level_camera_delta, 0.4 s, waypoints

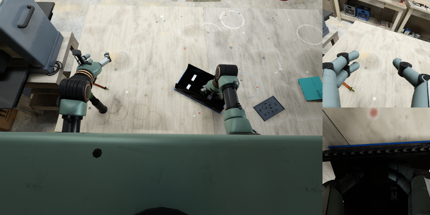R 265 787 370, -1 100 1, -86 -2 51, 35, tips 0 -26 144, 12 26 146, -12 26 146. L -264 531 430, -2 45 90, 98 -18 11, 62, tips 0 40 145, 12 -39 147, -12 -39 146. Base. Camera 830, 0 93 36, 100 0 0

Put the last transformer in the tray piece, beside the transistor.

R500500500500500500512t500493501i500506501m500506501 L500500500500500500499t500500500i500500500m500500500 B500500500
